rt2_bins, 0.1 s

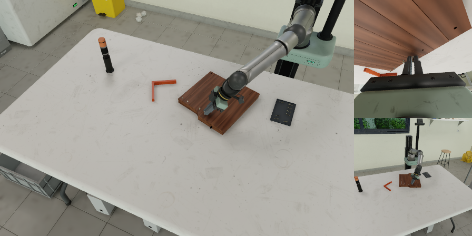R 783 -276 812, 24 -48 -84, 89 46 0, 6. Base. Camera 1635 2 1849, -56 -29 -77, -42 91 -3

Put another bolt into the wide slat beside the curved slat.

0 128 128 127 128 128 128 255 128 128 128
